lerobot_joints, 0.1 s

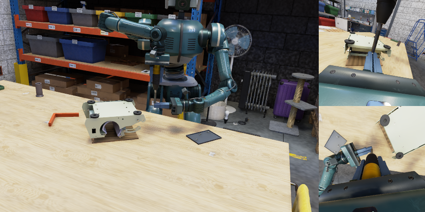R joints 106 34 -104 99 -78 83 63, 464 -129 263, 0 0 -100, 0 -100 0, 35. L joints 33 13 -54 73 -52 42 -96, 464 -121 133, 8 -100 -1, -100 -8 0, 2. Torso joints 414. Base. Camera 1680 -133 579, -94 2 -35, 0 100 6
{"right_j1.pos": 106.4, "right_j2.pos": 33.9, "right_j3.pos": -103.7, "right_j4.pos": 99.1, "right_j5.pos": -77.6, "right_j6.pos": 83.4, "right_j7.pos": 63.1, "right_grip.pos": 32, "left_j1.pos": 32.8, "left_j2.pos": 13.2, "left_j3.pos": -54.2, "left_j4.pos": 73.0, "left_j5.pos": -52.4, "left_j6.pos": 41.8, "left_j7.pos": -96.3, "left_grip.pos": 1, "t1.pos": 413.8, "forward.pos": 0.0, "left.pos": 0.0, "turn_left.pos": 0.0}

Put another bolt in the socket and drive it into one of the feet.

{"right_j1.pos": 106.3, "right_j2.pos": 33.9, "right_j3.pos": -103.7, "right_j4.pos": 99.0, "right_j5.pos": -77.3, "right_j6.pos": 83.5, "right_j7.pos": 62.9, "right_grip.pos": 0, "left_j1.pos": 32.7, "left_j2.pos": 13.2, "left_j3.pos": -54.2, "left_j4.pos": 73.0, "left_j5.pos": -52.3, "left_j6.pos": 41.8, "left_j7.pos": -96.3, "left_grip.pos": 0, "t1.pos": 413.9, "forward.pos": 0.0, "left.pos": 0.0, "turn_left.pos": 0.0}
